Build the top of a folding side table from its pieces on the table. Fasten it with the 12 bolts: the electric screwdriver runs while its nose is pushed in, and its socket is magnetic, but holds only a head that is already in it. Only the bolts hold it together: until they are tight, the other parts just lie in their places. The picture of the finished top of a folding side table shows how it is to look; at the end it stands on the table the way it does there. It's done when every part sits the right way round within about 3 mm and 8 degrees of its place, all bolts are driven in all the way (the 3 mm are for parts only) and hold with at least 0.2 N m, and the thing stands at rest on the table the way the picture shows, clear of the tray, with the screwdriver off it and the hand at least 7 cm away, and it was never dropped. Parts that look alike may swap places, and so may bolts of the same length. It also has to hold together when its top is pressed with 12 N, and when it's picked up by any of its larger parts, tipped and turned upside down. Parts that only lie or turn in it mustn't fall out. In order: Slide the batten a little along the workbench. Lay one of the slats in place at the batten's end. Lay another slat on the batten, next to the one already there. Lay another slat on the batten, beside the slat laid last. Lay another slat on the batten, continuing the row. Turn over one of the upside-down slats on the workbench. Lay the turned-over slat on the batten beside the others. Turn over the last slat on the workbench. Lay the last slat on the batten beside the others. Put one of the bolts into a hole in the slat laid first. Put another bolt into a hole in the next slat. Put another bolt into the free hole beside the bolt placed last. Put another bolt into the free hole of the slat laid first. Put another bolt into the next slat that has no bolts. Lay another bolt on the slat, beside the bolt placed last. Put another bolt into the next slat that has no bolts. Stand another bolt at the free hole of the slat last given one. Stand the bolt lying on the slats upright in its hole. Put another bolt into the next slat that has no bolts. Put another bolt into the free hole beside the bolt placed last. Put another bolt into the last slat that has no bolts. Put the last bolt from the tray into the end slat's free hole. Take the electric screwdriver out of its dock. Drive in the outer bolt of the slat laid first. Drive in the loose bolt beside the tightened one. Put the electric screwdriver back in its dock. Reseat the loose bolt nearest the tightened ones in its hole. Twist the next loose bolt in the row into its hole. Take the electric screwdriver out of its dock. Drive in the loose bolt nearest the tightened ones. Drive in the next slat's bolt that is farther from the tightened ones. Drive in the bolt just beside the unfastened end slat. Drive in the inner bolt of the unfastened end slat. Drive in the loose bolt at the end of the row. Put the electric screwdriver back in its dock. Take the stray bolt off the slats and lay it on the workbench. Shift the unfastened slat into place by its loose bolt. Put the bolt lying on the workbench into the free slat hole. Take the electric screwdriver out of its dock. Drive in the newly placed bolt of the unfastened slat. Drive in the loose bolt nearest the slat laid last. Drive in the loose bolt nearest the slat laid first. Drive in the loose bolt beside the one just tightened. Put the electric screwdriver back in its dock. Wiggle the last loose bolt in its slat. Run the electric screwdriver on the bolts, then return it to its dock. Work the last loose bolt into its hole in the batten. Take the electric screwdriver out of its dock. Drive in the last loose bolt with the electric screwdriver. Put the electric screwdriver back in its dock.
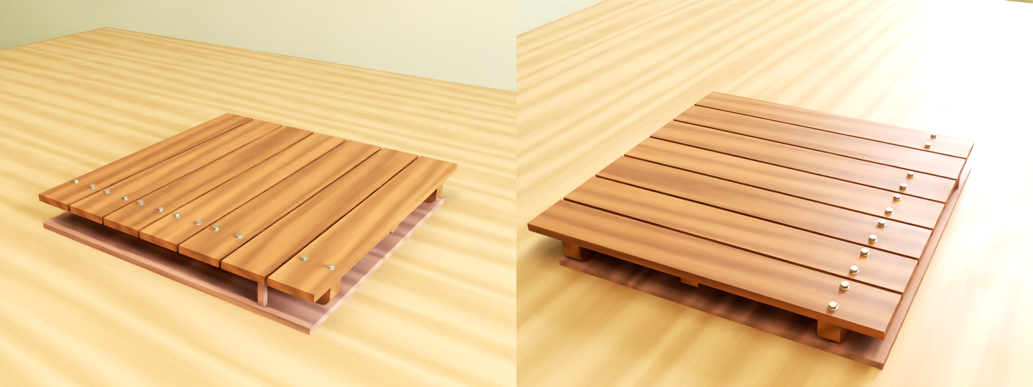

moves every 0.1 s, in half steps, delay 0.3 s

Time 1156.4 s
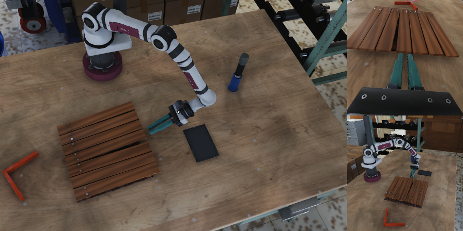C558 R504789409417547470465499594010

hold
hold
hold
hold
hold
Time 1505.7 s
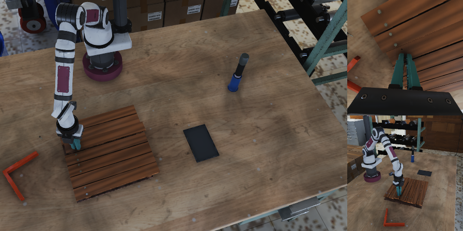C558 R437789389502600500600498493006

R500500500500462500500
R500500500500464500500
R500500500500474500500
hold
hold
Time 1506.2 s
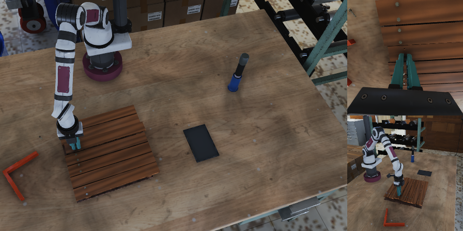C558 R437789389502600501596498528007

hold
hold
hold
hold
hold
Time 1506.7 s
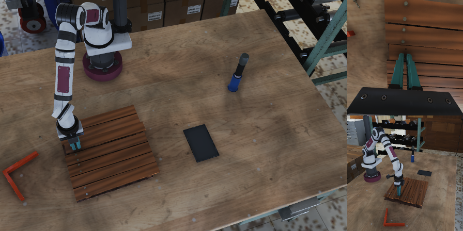C558 R437789389502600501593498536006

hold
hold
hold
hold
hold
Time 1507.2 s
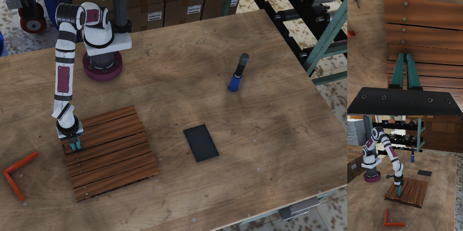C558 R437789389502600501593498536006

hold
hold
hold
hold
hold
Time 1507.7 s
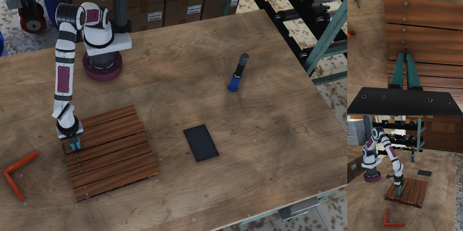C558 R437789389502600501593498536006

hold
hold
hold
hold
hold
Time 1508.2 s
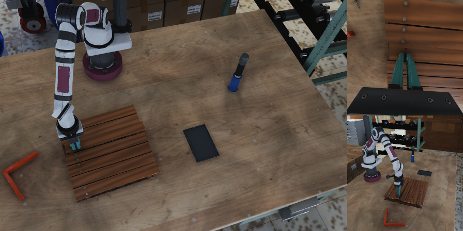C558 R437789389502600501593498536006

hold
hold
hold
hold
hold
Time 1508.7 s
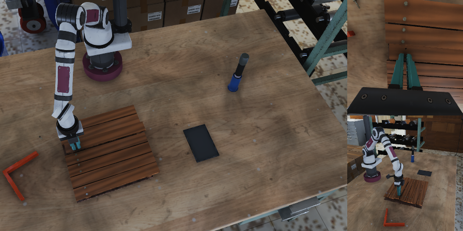C558 R437789389502600501593498536006

hold
hold
hold
hold
hold
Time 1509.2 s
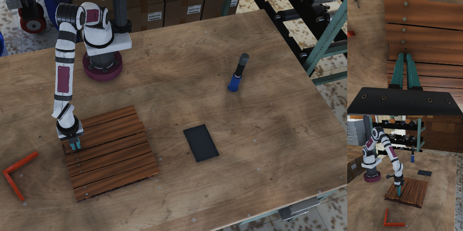C558 R437789389502600501593498536006

hold
hold
hold
hold
hold
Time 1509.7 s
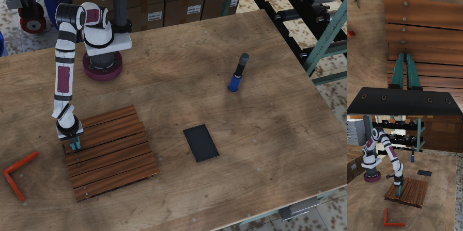C558 R437789389502600501593498536006

hold
R500500500500500500514
R500500500500500500507
hold
hold
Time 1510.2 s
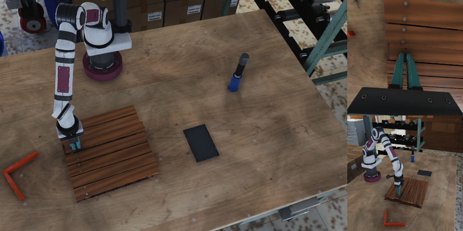C558 R437789389502600501593497536006

hold
hold
hold
hold
hold
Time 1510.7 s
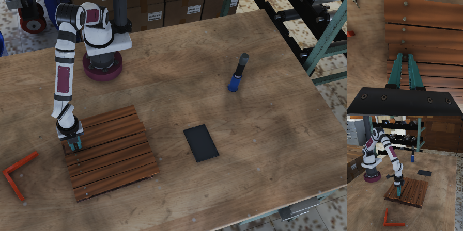C558 R437789389502600501593497536013

hold
hold
hold
hold
R500498500500498500500
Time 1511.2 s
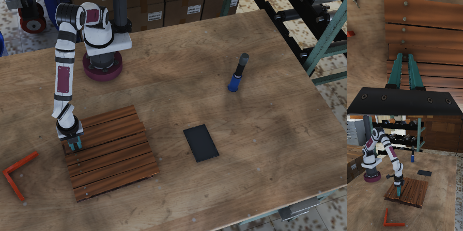C558 R437789389502600501593497536013

R500498500500496500500
R500498500500484500500
R500498500500470500500
R500498500500458500500
R500500500500452500500
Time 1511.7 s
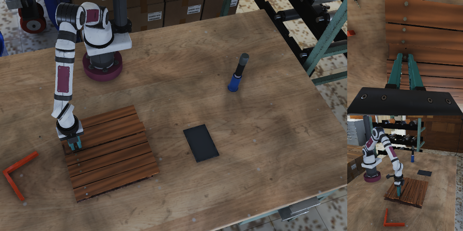C558 R437789389502600501592497539013

R500500500500448500500
R500500500500448500500
R500500500500448500500
R500500500500446500500
R500500500500446500500
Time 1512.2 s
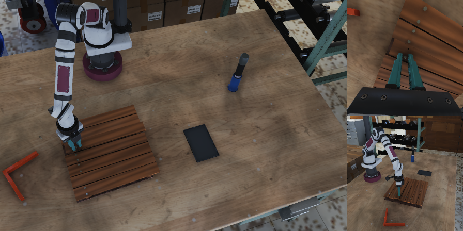C558 R437789389502600502568497573013

R500500500500448500500
R500500500500448500500
R500500500498448500500
R500500500498448500500
R500500500500448500500
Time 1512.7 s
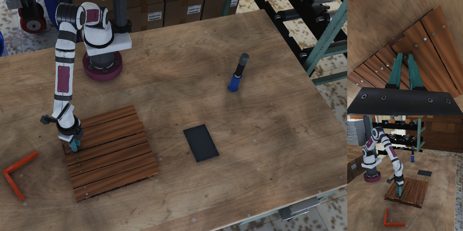C558 R438789389501600503524497597013

R502500500500454500500
R504500501500462500500
R504500501500476500500
R504500501500490500500
hold
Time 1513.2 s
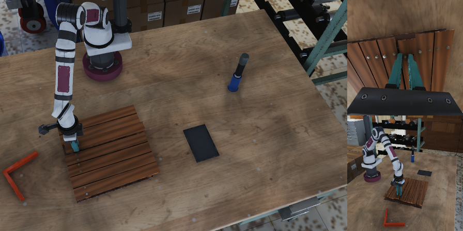C558 R438789390500600502478498598013

hold
hold
hold
hold
hold
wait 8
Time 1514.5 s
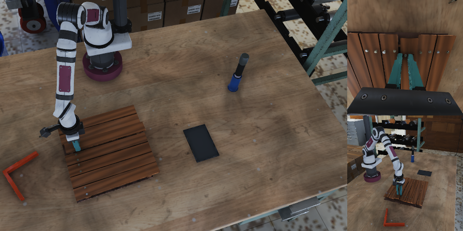C558 R439789390500600502471498596013

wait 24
R500502500
hold
R500502500
hold
hold
hold
hold
hold
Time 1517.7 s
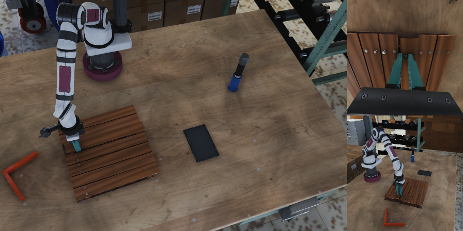C558 R439789390500600502471498596013

hold
R500500500500500500487
hold
hold
hold
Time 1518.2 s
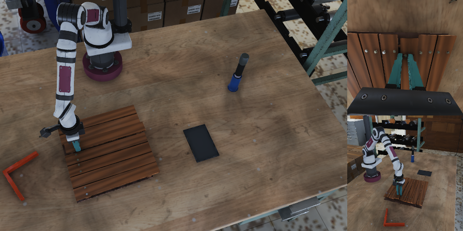C558 R439789390500600502471498596010

hold
hold
hold
hold
hold
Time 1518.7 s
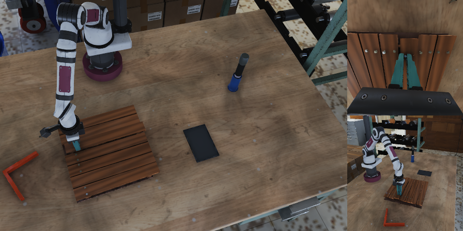C558 R439789390500600502471498596006

hold
hold
hold
hold
R500500500500500502500
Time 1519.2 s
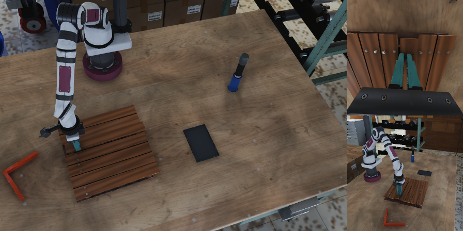C558 R439789390500600502471498596006

R500500500499500504500
hold
R500500500499500504500
R500500500499500506500
R500500500499500506500
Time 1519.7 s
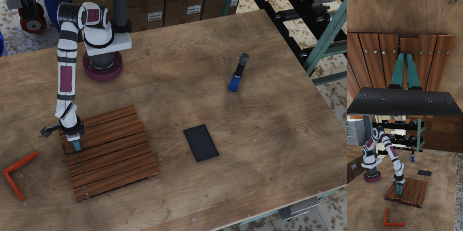C558 R439789390498600501471498596006

R500500500499500504500
R500500500499498504500
R500500500499500504500
R500500500499500504500
R500500500499500504500
